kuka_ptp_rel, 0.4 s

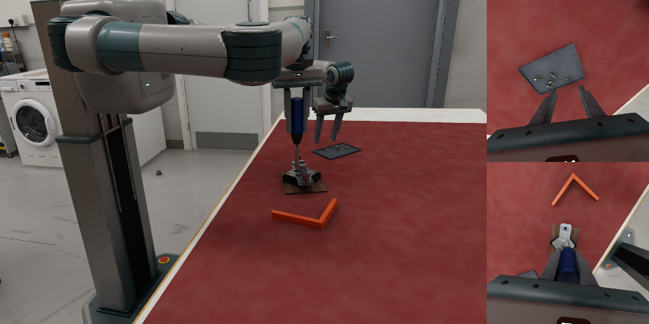R joints 86 14 -87 104 -93 93 -17, 529 30 181, 0 0 -100, -95 -30 0, 34. L joints 62 41 -70 93 65 -111 168, 587 342 47, -18 29 -94, -86 -51 1, 56. Torso joints 693. Base. Camera 672 -957 488, -28 88 -38, 96 27 -6

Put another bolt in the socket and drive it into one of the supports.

R: PTP_REL {A1 -0.27, A2 -0.01, A3 -0.19, A4 -0.35, A5 -0.34, A6 -0.20, A7 -0.35}
R: GRIP(24.2)
